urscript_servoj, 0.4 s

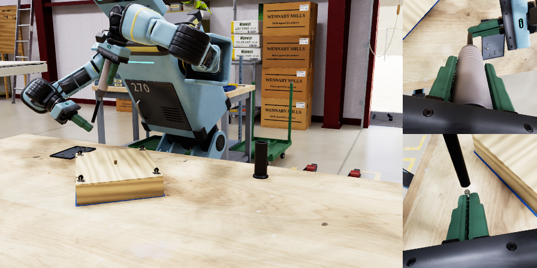R joints 83 31 -59 103 107 -76 120, 409 -9 879, -40 70 -59, 87 50 0, 2. L joints 128 33 -70 129 99 -89 98, 372 54 1049, 18 -29 -94, -4 -96 29, 34. Torso joints 372. Base. Camera 1254 1145 1168, -77 -60 -22, -61 79 -1
servoj([1.4412, 0.5417, -1.0299, 1.8019, 1.8726, -1.3321, 2.0983]) # right
rq_move(251) # right
servoj([2.2424, 0.5762, -1.2200, 2.2530, 1.7283, -1.5487, 1.7168]) # left
rq_move(177) # left
set_torso([0.372])
set_base([0.000, 0.000, 0.0000])

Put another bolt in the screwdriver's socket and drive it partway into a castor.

servoj([1.4583, 0.5341, -1.0239, 1.8132, 1.8781, -1.3365, 2.1269]) # right
rq_move(255) # right
servoj([2.2436, 0.5767, -1.2182, 2.2531, 1.7297, -1.5490, 1.7169]) # left
rq_move(254) # left
set_base([0.000, 0.000, 0.0002])
